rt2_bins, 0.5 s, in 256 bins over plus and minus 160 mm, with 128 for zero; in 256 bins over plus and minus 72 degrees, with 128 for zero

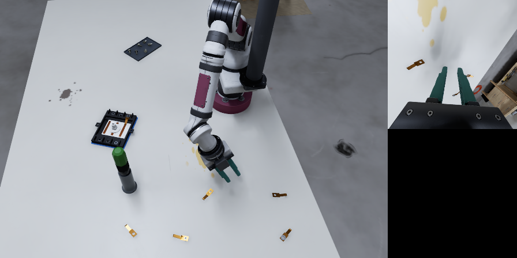R 82 377 820, -44 9 -90, -88 -26 40, 25. Camera 275 837 1661, -10 -61 -78, -99 15 1

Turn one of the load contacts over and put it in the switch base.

0 76 154 125 158 121 183 181
